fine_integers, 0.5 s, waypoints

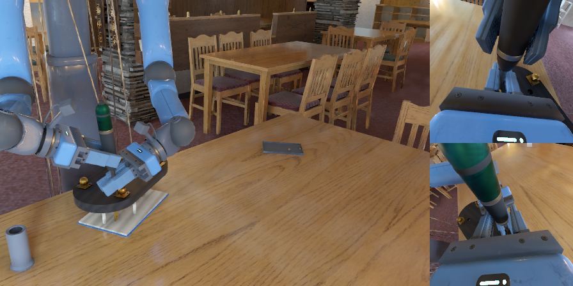R 528 -121 211, 8 90 -42, 98 -14 -11, 37. L 523 -136 136, 5 -91 -41, -100 -8 4, 14. Base. Camera 1292 -403 573, -74 55 -38, 58 81 3
52779,-12068,21141,-16681,-13479,-9469,3734,52304,-13563,13583,15920,-14300,9859,1385,0,0,0

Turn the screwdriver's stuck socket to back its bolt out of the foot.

52805,-12106,21259,-16552,-13461,-9697,3655,52548,-13459,13495,17257,-13286,10815,21,2,5,1
